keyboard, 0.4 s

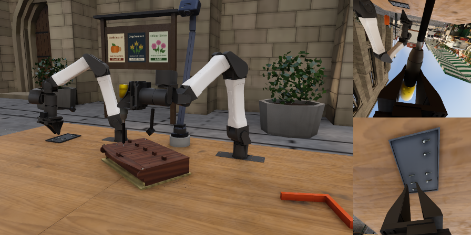R -612 328 1266, -9 100 -4, 93 7 -36, 21. L -199 137 934, -90 -3 45, -44 -3 -90, 29. Camera 368, 0 19 98, 100 -1 0

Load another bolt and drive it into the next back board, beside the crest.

R> d1 f13 w12 i2 q3 l3 L> x5
